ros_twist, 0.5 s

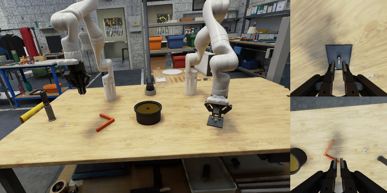R 491 -358 252, 0 0 -100, -7 -100 0, 8. L 501 344 65, -26 14 -96, -49 -87 0, 18. Camera 1205 -25 501, -92 -2 -40, 1 100 -7

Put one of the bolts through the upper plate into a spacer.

right_twist: {linear: {x: 0.000, y: 0.000, z: 0.000}, angular: {x: 0.00, y: 0.00, z: 0.00}}
right_gripper: {position: 0.009}
left_twist: {linear: {x: -0.006, y: -0.001, z: -0.060}, angular: {x: 0.00, y: 0.00, z: 0.00}}
left_gripper: {position: 0.018}
